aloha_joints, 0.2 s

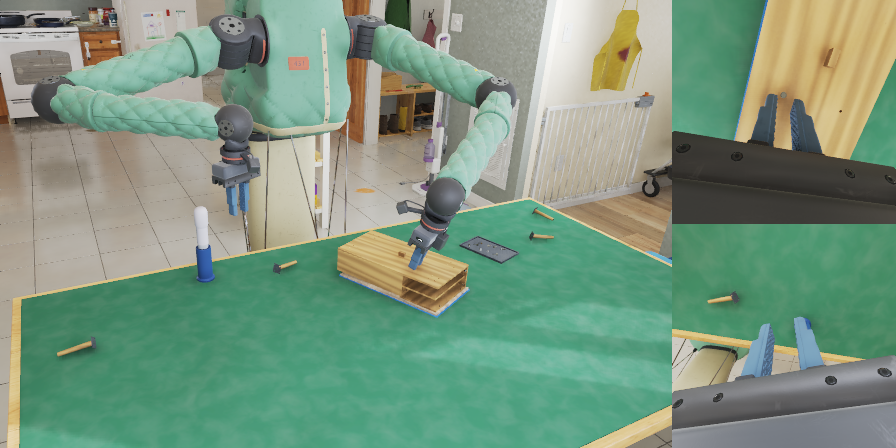R joints 54 72 -61 123 -102 90 24, 614 -405 231, 0 1 -100, 40 -92 -1, 24. L joints 78 20 -99 75 100 -80 -98, 819 -15 97, -30 -9 -95, -46 88 6, 17. Torso joints 762. Base. Camera 1829 -773 766, -81 42 -42, 45 89 2
[1.362, 0.345, -1.723, 1.307, 1.739, -1.400, -1.719, 0.15, 0.938, 1.259, -1.069, 2.140, -1.787, 1.573, 0.422, 0.22, 0.762, 0.000, 0.000, 0.000]

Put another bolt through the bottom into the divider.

[1.379, 0.356, -1.726, 1.320, 1.727, -1.409, -1.701, 0.15, 0.938, 1.259, -1.069, 2.141, -1.787, 1.573, 0.423, 0.22, 0.762, 0.000, 0.000, 0.000]
